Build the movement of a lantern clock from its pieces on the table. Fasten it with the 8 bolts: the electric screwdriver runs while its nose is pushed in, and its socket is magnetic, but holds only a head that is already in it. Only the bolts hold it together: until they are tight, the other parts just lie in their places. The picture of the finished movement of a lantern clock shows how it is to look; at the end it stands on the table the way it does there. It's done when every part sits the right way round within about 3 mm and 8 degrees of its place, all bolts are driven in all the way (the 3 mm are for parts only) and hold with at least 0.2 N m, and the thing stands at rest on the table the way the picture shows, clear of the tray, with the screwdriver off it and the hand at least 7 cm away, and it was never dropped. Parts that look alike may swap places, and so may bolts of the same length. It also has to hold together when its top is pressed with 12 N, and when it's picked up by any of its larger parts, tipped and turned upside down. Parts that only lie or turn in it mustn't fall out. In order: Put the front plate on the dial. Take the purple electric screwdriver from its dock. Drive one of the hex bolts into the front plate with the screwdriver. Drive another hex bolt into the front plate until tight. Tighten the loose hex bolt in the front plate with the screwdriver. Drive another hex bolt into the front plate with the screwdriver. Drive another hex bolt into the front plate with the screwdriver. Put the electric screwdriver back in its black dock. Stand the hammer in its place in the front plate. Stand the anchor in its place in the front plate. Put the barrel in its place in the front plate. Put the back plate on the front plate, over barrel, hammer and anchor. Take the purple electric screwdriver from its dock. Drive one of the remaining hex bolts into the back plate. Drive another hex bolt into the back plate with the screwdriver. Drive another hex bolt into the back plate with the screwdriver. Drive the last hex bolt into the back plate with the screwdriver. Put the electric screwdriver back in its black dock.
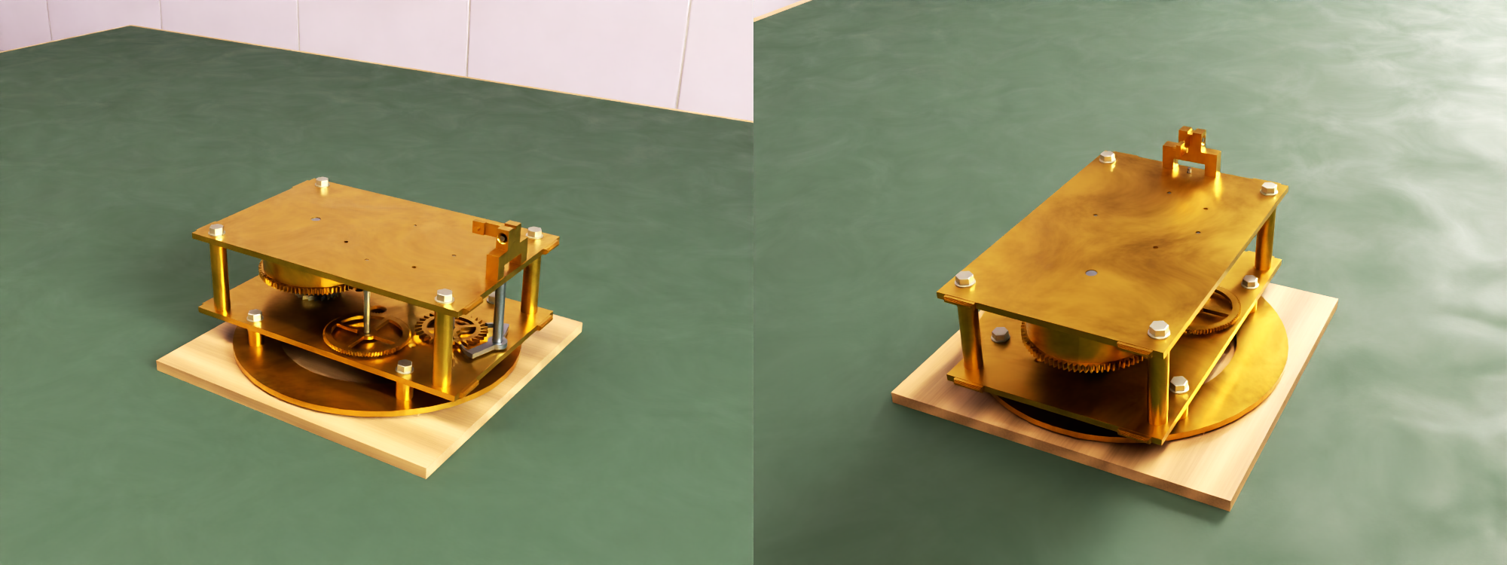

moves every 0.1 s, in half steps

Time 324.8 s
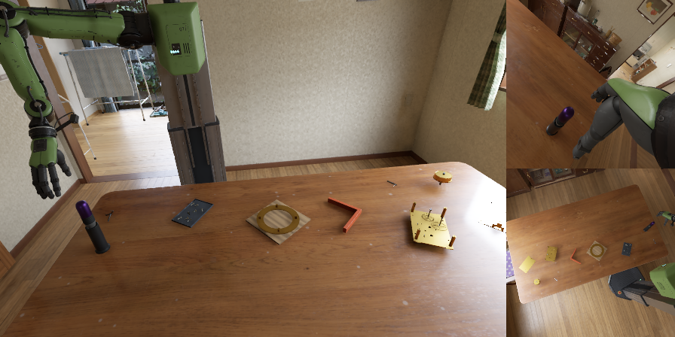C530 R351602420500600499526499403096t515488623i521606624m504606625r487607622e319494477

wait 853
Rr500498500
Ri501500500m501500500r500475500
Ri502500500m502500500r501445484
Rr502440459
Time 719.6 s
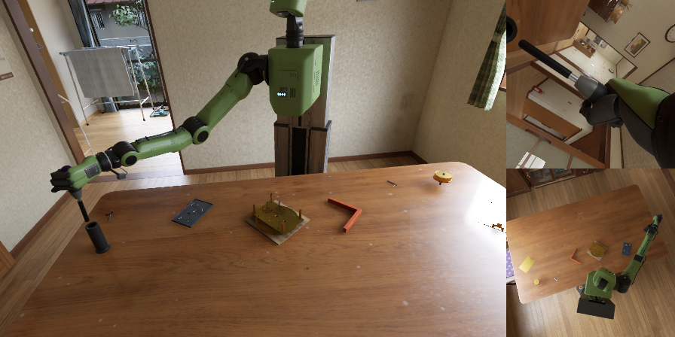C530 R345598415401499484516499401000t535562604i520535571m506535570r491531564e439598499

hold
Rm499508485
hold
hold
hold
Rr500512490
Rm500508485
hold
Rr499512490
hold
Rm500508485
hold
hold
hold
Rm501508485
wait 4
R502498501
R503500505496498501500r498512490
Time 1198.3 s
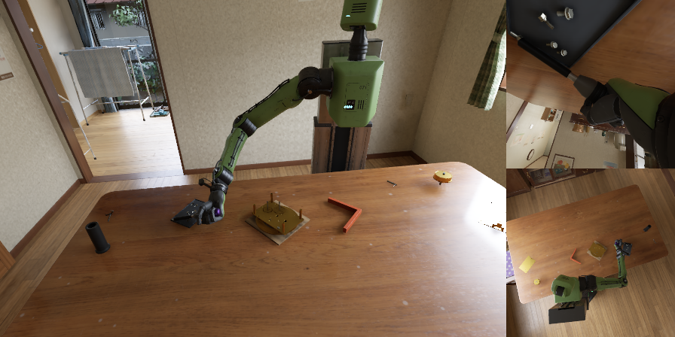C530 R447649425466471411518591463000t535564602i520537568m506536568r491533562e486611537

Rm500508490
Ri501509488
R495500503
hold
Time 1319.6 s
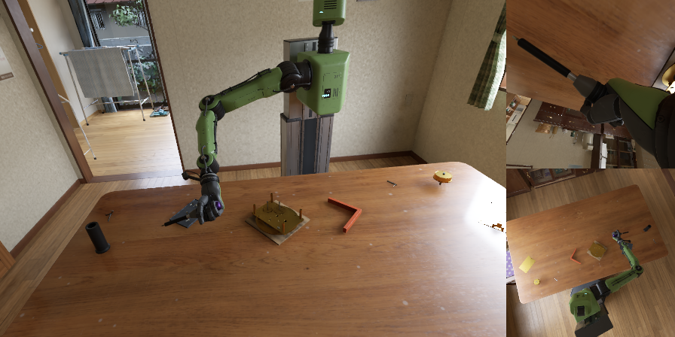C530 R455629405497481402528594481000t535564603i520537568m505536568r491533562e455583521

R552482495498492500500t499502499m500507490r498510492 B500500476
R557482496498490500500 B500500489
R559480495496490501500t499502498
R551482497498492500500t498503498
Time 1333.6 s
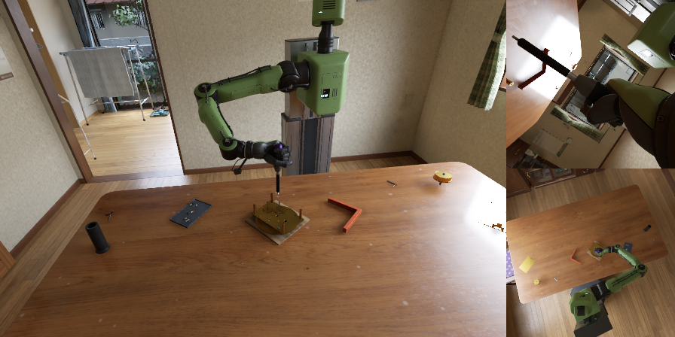C530 R526609444570504429571503570000t535564603i520537568m505536568r491533562e451571521

Rm499507491
Ri501508487
hold
hold
Rr499510492
Rt499502499
hold
Rt499503499
Rm500507491
Rt499503498
Rt499504498
Rt499504497i501508488
hold
Rt498504497
Rm501507491
hold
Rr498510491
hold
hold
Rt498504498
Rr499510492
Rm500507491
Rt499505497
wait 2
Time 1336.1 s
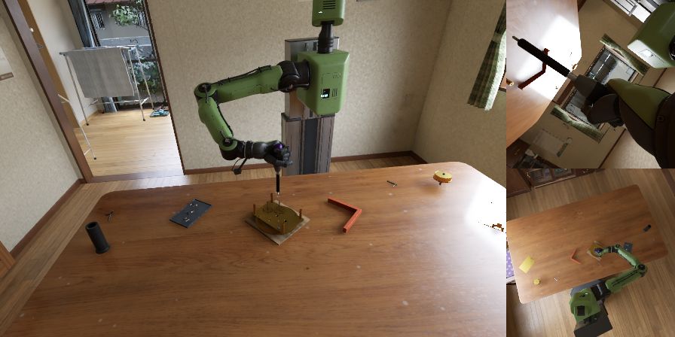C530 R526609444570504429571503570000t535565602i520537568m506536568r490533562e451571521

Rr500510492
hold
Rt498505497
Rm499507491
hold
hold
hold
hold
hold
Rr499510492
Rm500507491
hold
Rt498505496
hold
Rm501507491
hold
hold
hold
hold
Rt499505498
hold
Rm500507491
Rt498505497
hold
hold
Rt498505496
Rm499507491
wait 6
Rm500507491
hold
hold
hold
Rr498510493
Rm501507491
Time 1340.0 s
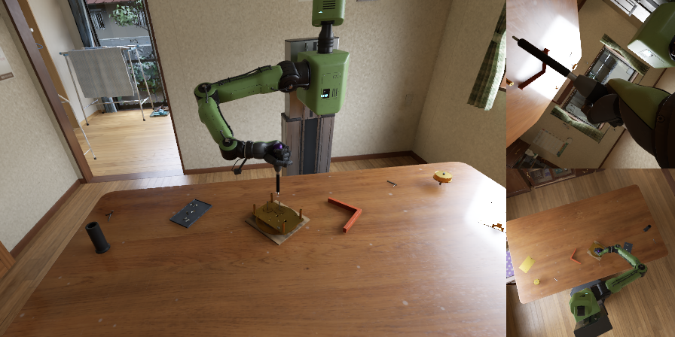C530 R526609444570504429571503570000t534565602i520538568m505536568r490533562e451571521

hold
hold
Rr499510492
hold
hold
hold
Rr500510492
Rm500507490
Ri501508487
Rt498504498
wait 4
Rm499508491r499510492
hold
hold
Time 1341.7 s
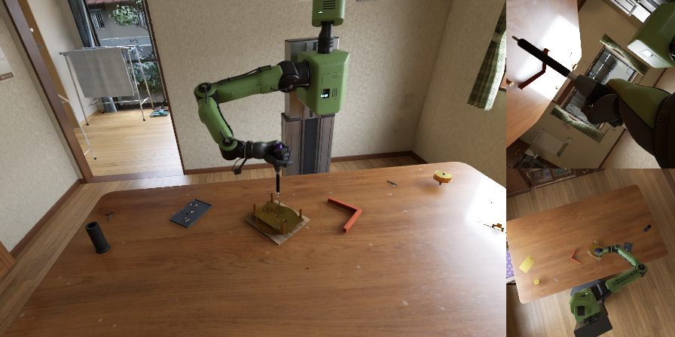C530 R526609444570504429571503570000t534565602i520538568m505536568r491533562e451571521

Rt499505497
hold
hold
Rt498505496m500507491
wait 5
Rm501507491
hold
hold
hold
hold
Rt499504498
hold
hold
Rm500507491r499510491
hold
hold
Rt499504497
hold
Rm499507491
hold
hold
Rr499510492
Ri502508487
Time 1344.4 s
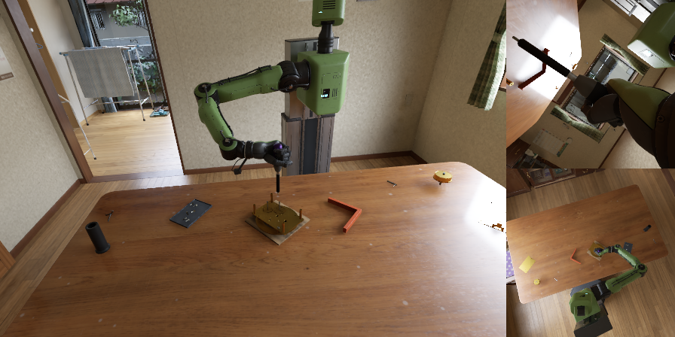C530 R526609444570504429571503570000t535565602i520537568m505536568r491533562e451571521

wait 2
Rt499503498m500507491
Rt499501500
Rt499500500
Ri501508487
Rm501507491
Rt499502499
hold
Rt499503499
hold
Rt499503498
hold
Rt498504498m500507491
Rt498504498
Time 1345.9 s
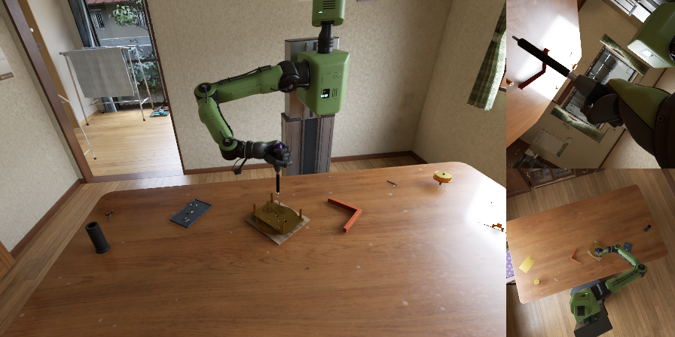C530 R526609444570504429571503570000t535564603i520537568m506536568r491533562e451571521

hold
hold
Rt498504497m499507491
hold
hold
Ri501508488
Rt499504497
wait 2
Rt498504498m500507491
Rr499511493
Rt498505498
hold
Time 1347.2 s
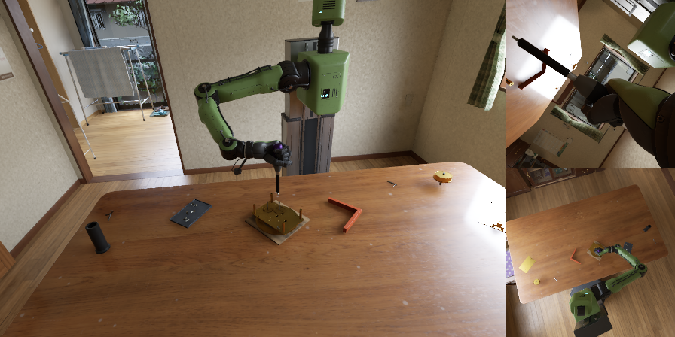C530 R526609444570504429571503570000t534565602i520538568m505536568r491534562e451571521

Rm501507491
Rr499510492
Ri501508488
Rt499505496
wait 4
Rm500507490
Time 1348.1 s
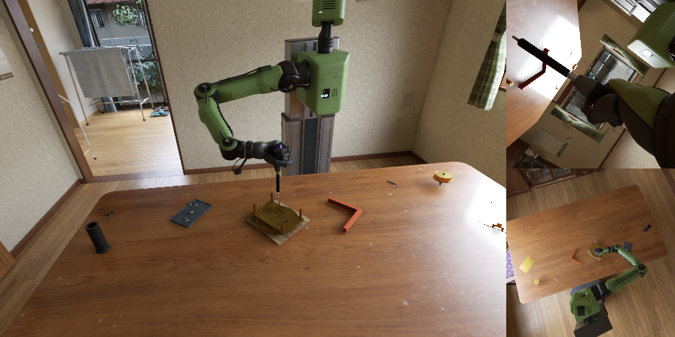C530 R526609444570504429571503570000t535565602i520538569m506536568r491534562e451571521

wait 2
R498502500
R494506501r499510491
R491510504
R489516505500502500500t498505497
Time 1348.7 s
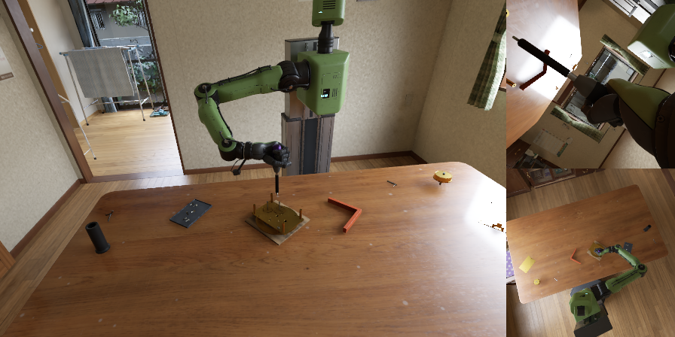C530 R525610444570504429571503570000t535565602i520538568m506536568r491533562e451571521

R490528501500510500500m499508491
R493538496500516502500
R495538495500518502500
R495532495500518502500
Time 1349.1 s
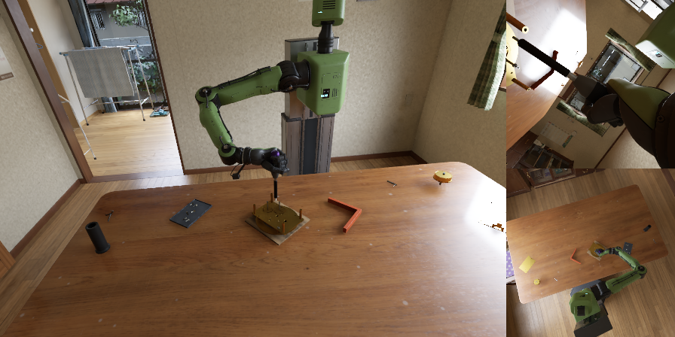C530 R523617444563503423577503563000t534565602i520538568m505536568r491533562e451576525

R497522497
R500512498502506501500
Ri502508487m500507491
hold
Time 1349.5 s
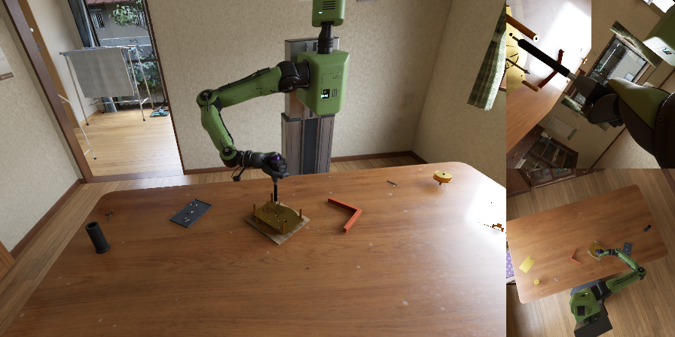C530 R522620443559504419581503559000t534565602i520538568m505536568r491533562e452579527

hold
Rt499503498
Rt500501500m501508491r500510492
hold
Rt500501500
Rt499501499
hold
Ri501508487
Rr499510492
Rt499502499m499507491
hold
Rt498503499
Rt498503498
Ri501509488
Rt498504498r499510492
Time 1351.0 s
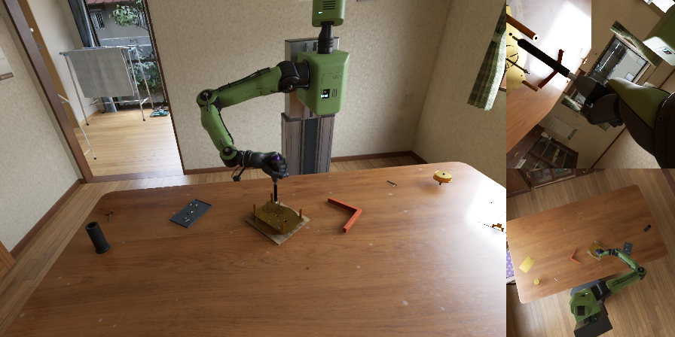C530 R522620443559504419581503559000t535564602i520537568m505536568r491533562e452579527

hold
hold
Rt499504498
Rt499504497
hold
hold
Rm501508491
hold
Rt499504497r498510493
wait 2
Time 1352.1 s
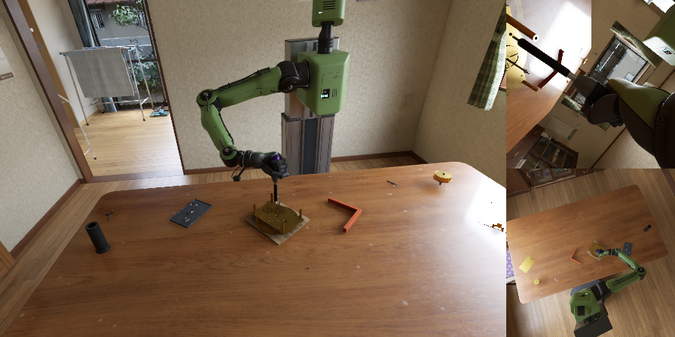C530 R522620443559504419581503559000t535565602i520538568m506536568r490533562e452579527

hold
Rt498504498r499510492
Rm500507490
hold
hold
Rt499505497
Rr500510492
Rm499507491
Ri501508487
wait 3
Rt498505497
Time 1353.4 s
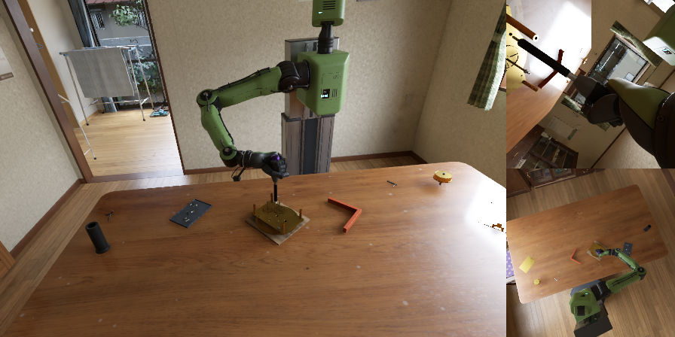C530 R522620443559504419581503559000t535565602i520538568m505536568r491533562e452579527

Rm500507491
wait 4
Rm501507491
hold
hold
hold
Rr499510491
hold
hold
Rt499505496
Rm500508491
hold
hold
hold
Rm499507491
hold
hold
Rt498505498
Rr498510492
hold
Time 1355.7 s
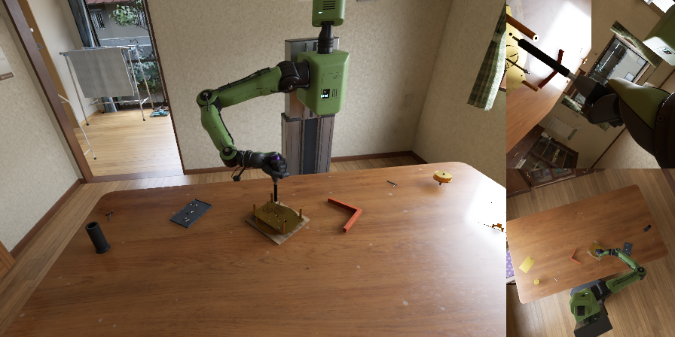C530 R522620443559504419581503559000t534565603i520538568m505536568r490533562e452579527

hold
hold
Rm500507491r499510492
Rt498505496
Rr500510492
Rm501507491
R500500502t499505496
Ri502508487
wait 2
Rt499502499
Rt499500500
hold
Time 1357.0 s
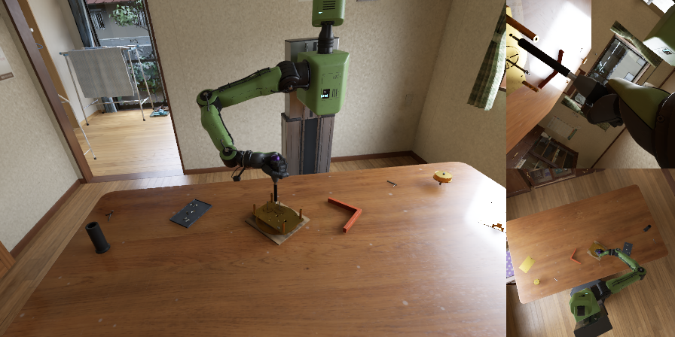C530 R522620443559504419581503559000t535564602i520537568m506536568r491533562e452579527

Ri501508487
hold
Rm499508491
hold
hold
Rt499502499
Rt499503499
hold
hold
hold
Rt499504498m500507491
hold
hold
hold
Rt498504497
hold
Rt498505497r498510492
Rm501507491
hold
hold
Rt498505497
Ri501508488r499511492
Rt498505496
hold
Rm500507491
Rr500510492
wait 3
